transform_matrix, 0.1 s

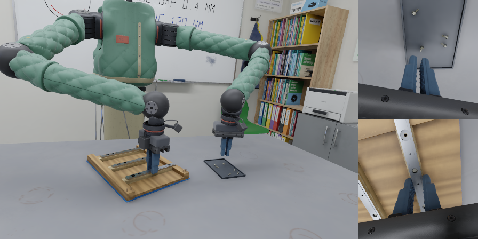R 802 3 35, -1 0 -100, 93 37 0, 16. L 749 305 49, -4 1 -100, -23 -97 0, 7. Camera 1452 -152 362, -91 33 -23, 33 94 7
right matrix: -0.368 0.930 -0.005 0.802 0.930 0.368 0.005 0.003 0.006 -0.003 -1.000 0.035; gripper: 0.016
left matrix: 0.971 -0.233 -0.043 0.749 -0.233 -0.972 0.006 0.305 -0.043 0.004 -0.999 0.049; gripper: 0.007

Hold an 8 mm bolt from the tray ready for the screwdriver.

right matrix: -0.367 0.930 -0.005 0.803 0.930 0.367 0.004 0.003 0.005 -0.003 -1.000 0.034; gripper: 0.000
left matrix: 0.971 -0.234 -0.043 0.749 -0.233 -0.972 0.007 0.305 -0.043 0.003 -0.999 0.049; gripper: 0.009
